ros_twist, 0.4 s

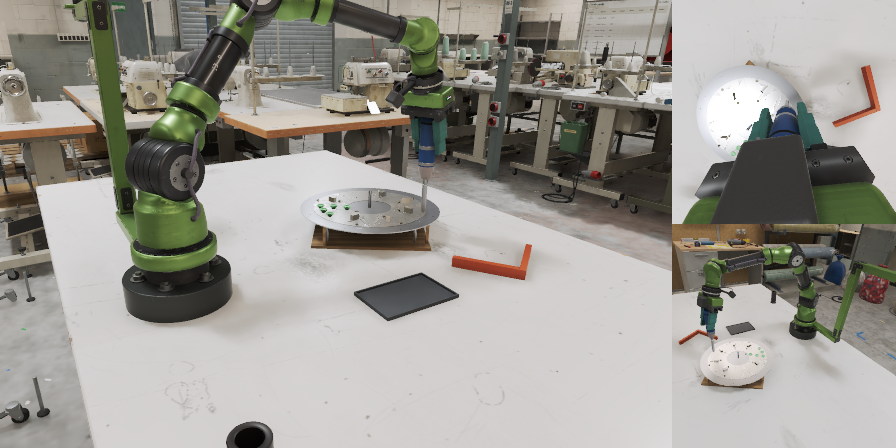R 539 3 196, 26 9 -96, 31 -95 0, 37. Camera -172 -743 401, 51 79 -35, 84 -54 1

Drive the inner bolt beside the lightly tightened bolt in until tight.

twist: {linear: {x: -0.002, y: -0.001, z: 0.005}, angular: {x: 0.00, y: 0.00, z: 0.00}}
gripper: {position: 0.000}
